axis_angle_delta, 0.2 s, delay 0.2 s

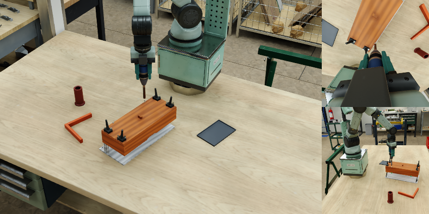R 368 -40 252, 0 1 -100, 50 -86 -1, 37. Camera 1664 733 1239, -70 -38 -61, -47 88 0

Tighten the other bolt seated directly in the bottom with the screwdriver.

position: 0.0 0.0 -0.7; gripper: 2.7
